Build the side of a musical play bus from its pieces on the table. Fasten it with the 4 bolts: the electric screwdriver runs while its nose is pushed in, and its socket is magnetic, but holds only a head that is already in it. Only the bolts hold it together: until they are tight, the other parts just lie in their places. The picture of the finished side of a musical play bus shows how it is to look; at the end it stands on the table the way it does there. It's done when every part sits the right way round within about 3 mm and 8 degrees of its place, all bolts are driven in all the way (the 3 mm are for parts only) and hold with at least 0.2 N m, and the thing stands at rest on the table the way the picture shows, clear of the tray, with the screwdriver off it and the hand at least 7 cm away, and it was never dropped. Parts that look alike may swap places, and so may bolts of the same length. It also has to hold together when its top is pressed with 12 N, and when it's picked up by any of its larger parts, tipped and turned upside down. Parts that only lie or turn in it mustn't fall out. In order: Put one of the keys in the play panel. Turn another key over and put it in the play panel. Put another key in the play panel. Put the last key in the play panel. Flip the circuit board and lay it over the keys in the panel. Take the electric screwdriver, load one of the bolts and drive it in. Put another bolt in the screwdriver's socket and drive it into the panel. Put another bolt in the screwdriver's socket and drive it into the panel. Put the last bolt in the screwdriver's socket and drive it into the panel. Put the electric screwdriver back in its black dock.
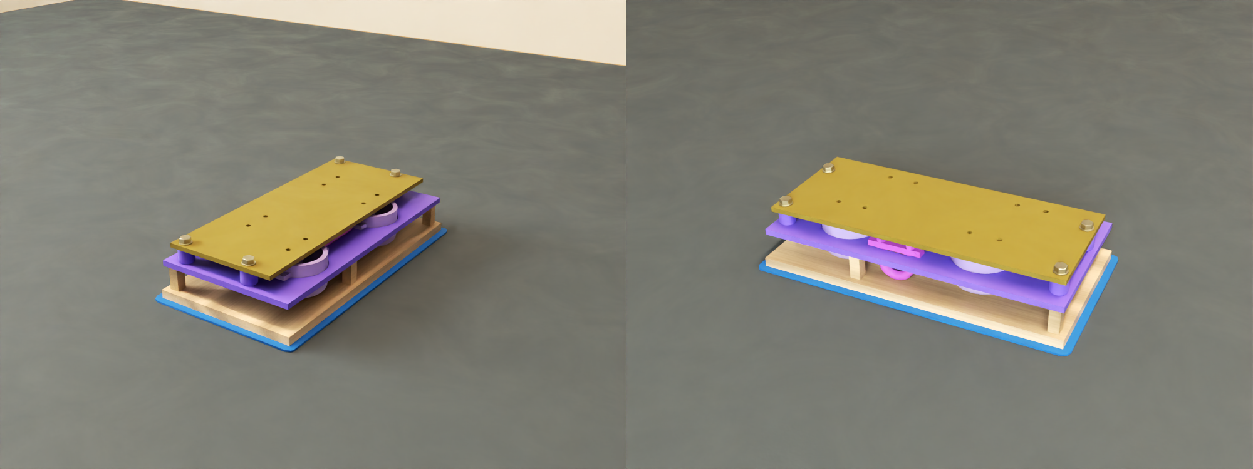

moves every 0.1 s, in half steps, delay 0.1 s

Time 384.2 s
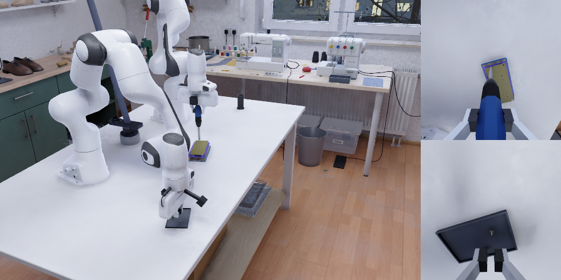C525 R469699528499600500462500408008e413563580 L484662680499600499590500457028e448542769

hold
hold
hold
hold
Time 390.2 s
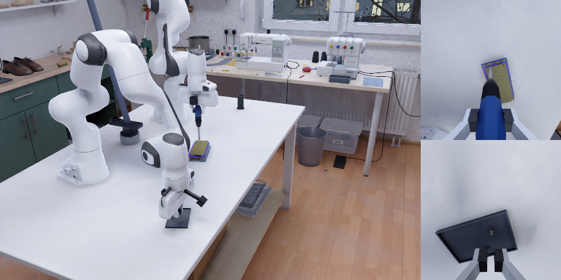C525 R469699528499600500462500408008e413563580 L484662680499600499590500457028e448542769

hold
hold
hold
hold
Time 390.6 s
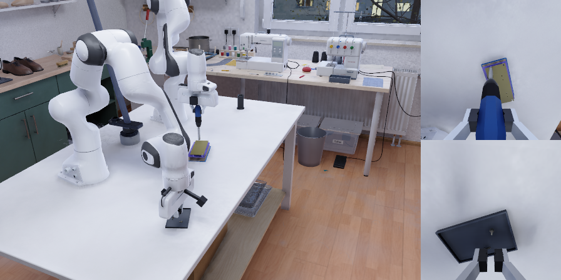C525 R469699528499600500462500408008e413563580 L484662680499600499590500457028e448542769

hold
hold
hold
hold
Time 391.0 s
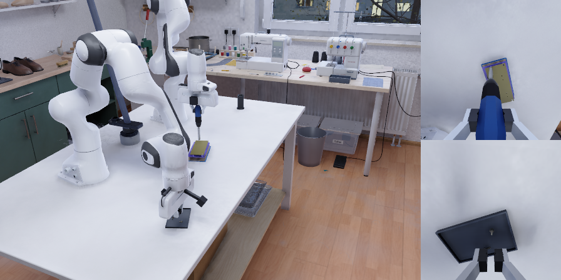C525 R469699528499600500462500408008e413563580 L484662680499600499590500457028e448542769

hold
hold
hold
hold
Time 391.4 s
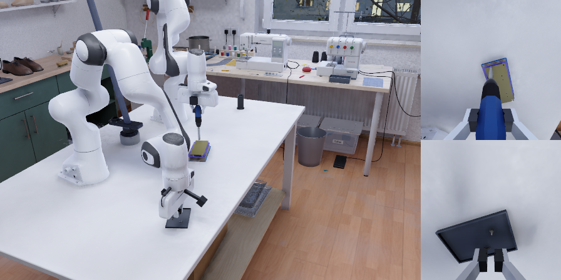C525 R469699528499600500462500408008e413563580 L484662680499600499590500457028e448542769

hold
hold
hold
hold
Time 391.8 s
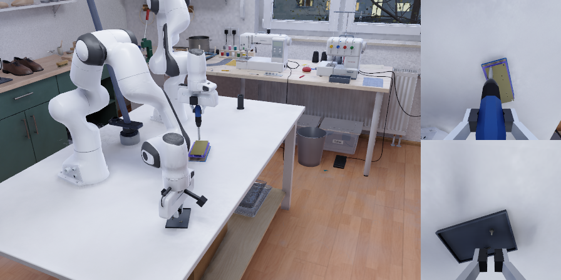C525 R469699528499600500462500408008e413563580 L484662680499600499590500457028e448542769

hold
hold
hold
hold
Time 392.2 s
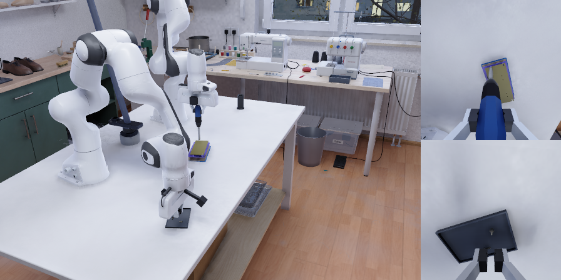C525 R469699528499600500462500408008e413563580 L484662680499600499590500457028e448542769

hold
hold
hold
hold
